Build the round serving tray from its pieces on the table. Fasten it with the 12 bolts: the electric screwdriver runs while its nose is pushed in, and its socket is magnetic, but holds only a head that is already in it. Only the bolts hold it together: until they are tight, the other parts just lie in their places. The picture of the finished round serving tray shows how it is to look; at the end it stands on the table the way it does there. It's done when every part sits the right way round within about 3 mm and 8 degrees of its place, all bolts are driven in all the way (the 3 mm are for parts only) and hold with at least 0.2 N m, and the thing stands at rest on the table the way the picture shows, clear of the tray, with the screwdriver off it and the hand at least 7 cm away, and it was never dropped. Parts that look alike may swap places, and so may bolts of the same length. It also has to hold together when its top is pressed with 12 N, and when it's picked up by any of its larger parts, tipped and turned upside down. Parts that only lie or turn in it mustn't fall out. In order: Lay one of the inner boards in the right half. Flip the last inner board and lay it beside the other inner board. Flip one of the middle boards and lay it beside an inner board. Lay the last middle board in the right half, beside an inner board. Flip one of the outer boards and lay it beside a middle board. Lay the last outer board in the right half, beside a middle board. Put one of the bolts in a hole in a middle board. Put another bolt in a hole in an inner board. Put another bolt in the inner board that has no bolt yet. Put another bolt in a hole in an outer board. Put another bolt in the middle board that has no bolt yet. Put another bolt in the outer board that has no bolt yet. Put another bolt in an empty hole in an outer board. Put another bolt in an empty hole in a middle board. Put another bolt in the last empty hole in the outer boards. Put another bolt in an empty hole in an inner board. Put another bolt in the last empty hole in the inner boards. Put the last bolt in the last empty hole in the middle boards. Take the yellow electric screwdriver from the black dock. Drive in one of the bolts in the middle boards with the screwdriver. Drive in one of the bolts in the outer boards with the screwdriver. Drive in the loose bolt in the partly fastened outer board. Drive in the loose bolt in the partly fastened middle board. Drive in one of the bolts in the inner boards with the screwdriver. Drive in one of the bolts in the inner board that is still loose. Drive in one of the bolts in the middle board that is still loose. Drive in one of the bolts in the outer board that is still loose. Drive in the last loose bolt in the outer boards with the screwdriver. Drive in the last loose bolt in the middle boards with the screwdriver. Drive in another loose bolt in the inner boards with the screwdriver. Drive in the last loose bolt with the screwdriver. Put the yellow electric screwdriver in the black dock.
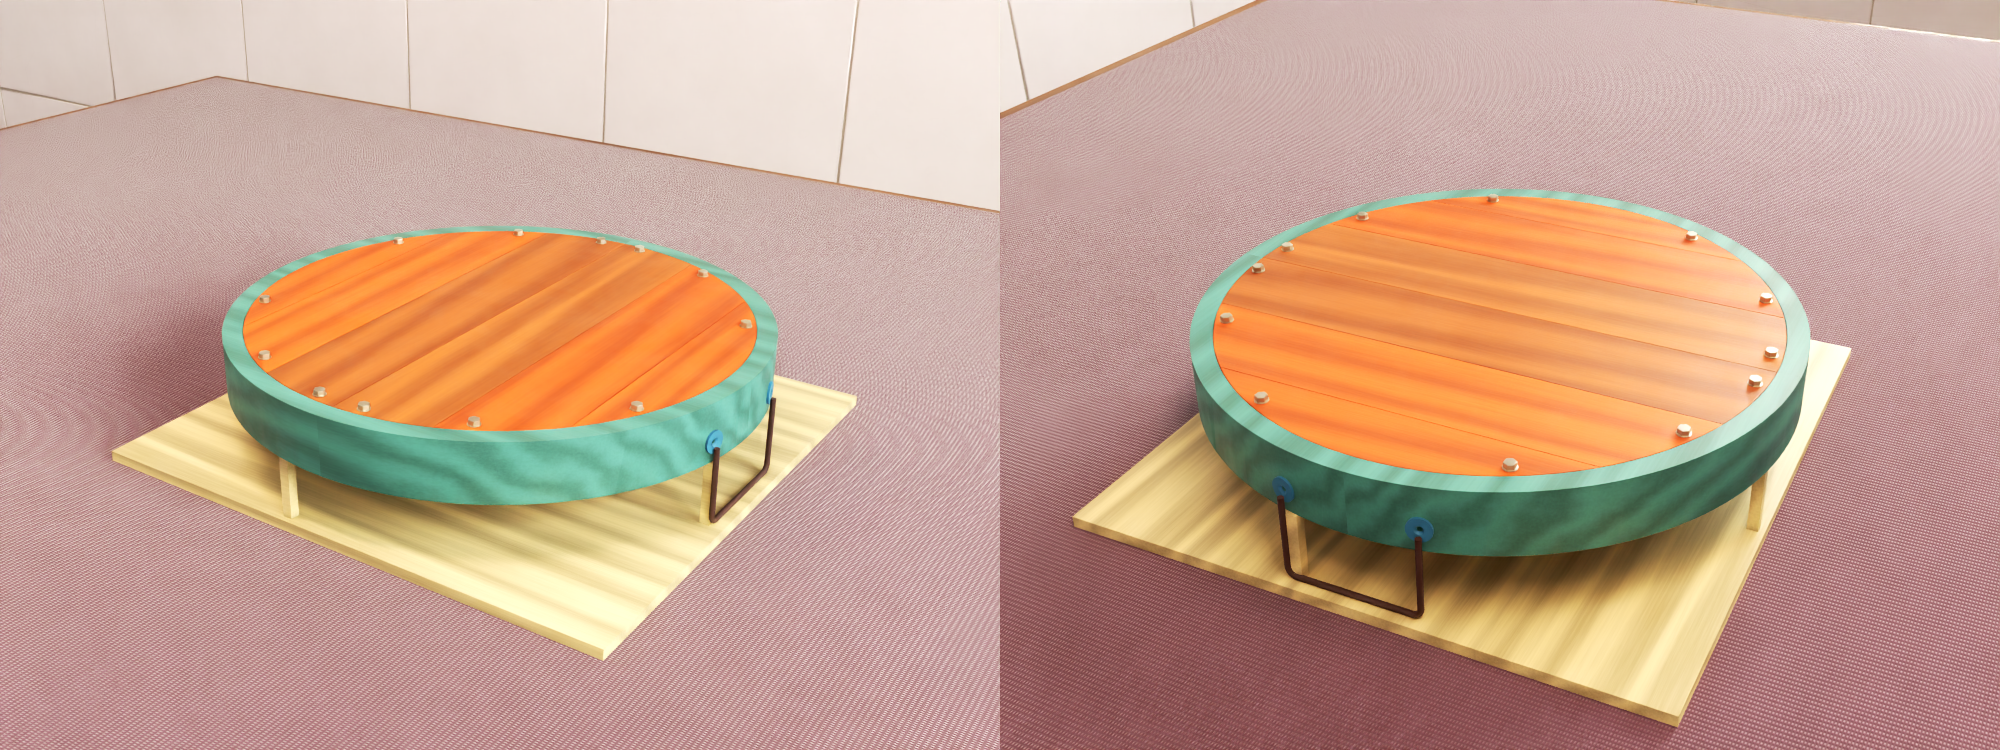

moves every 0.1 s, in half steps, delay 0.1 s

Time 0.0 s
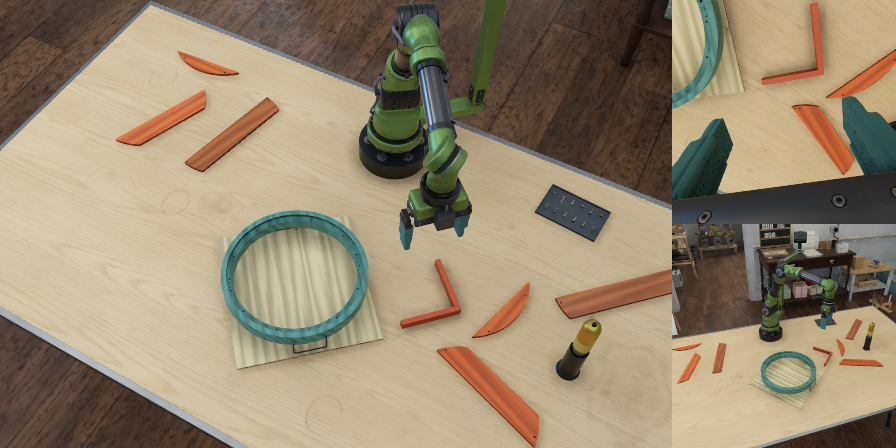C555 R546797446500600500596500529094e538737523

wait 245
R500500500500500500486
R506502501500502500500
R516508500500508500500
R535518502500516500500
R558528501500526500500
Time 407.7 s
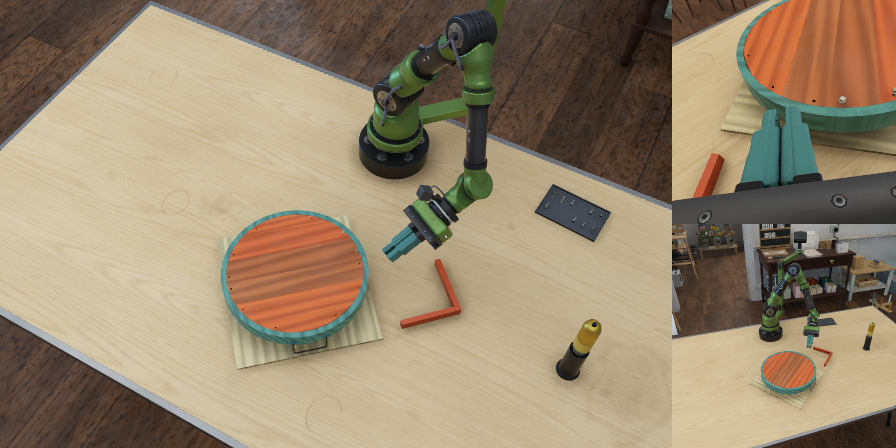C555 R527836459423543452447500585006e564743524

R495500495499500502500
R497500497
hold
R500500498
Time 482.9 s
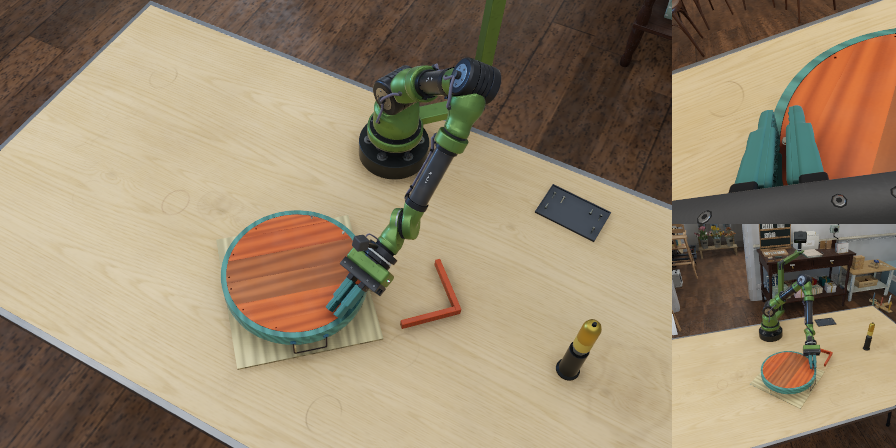C555 R501839428438542434427500568011e566754507

R558488519509500494500e535486545
R578494527510500491500
R593496536512498491500
R598500541514498491500
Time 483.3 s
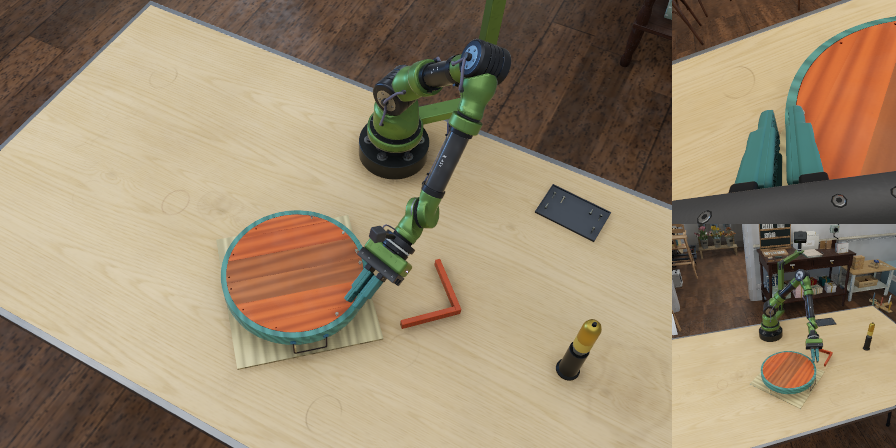C555 R512836432440548436427500568011e572752515

R597504545516500488500
R595510546518500488500
R594512550518498488500
R591514555518498488500
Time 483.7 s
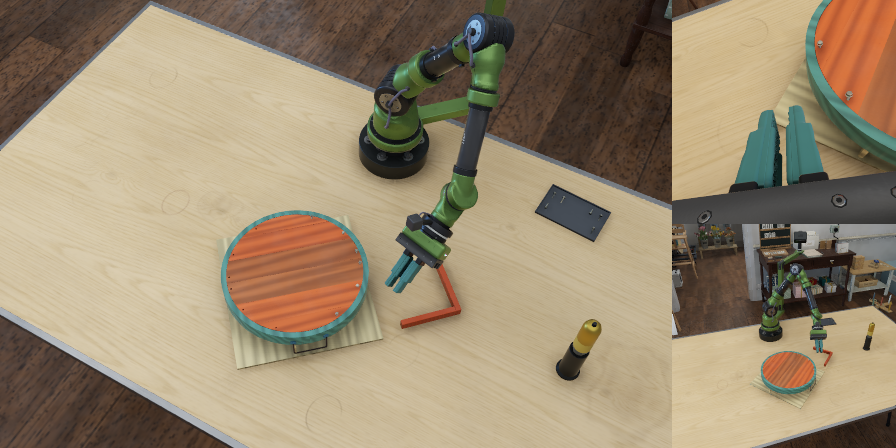C555 R533837442445560441426498567011e572746527

R590514559517498486500
R592512559519498485500
R594512558519500485500
R593514556519500485500
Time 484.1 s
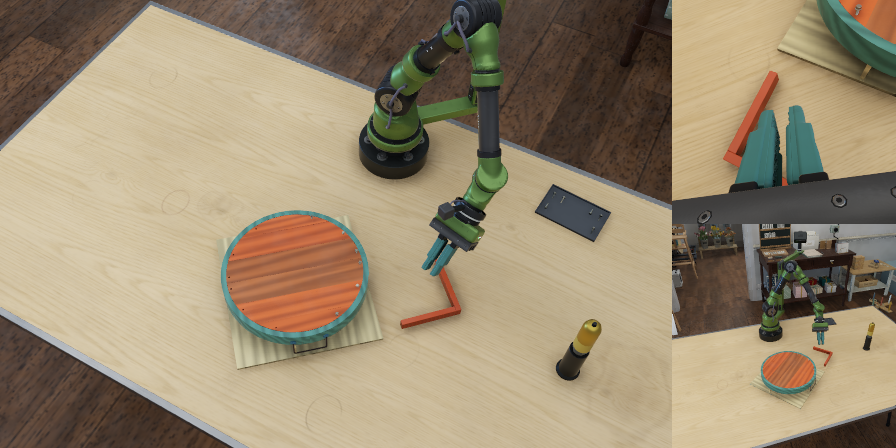C555 R555840455454573450424497565011e565740534

R593516554519498485500
R595514554519498485500
R597512553519498485500
R598512551521498483500
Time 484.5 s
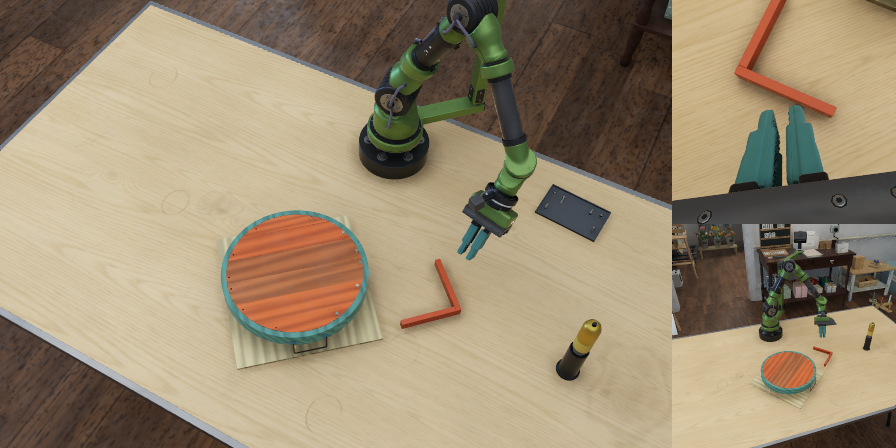C555 R575843467463584460423496564011e566740536

R597514547521498483500
R598512543519498483500
R598512543519496483500
R599510545517496484500
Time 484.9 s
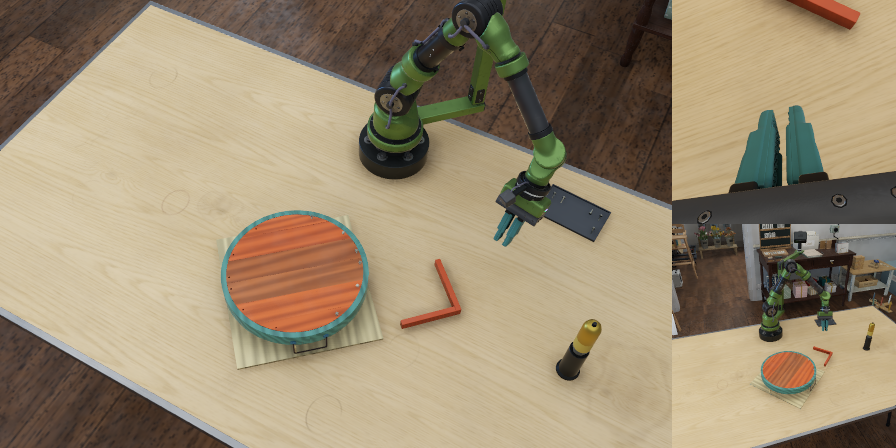C555 R593845476472592471422496562011e568741535

R597510547517498486500e530516497
R598510549517498486500
R596510551515496486500
R596510551513498487500
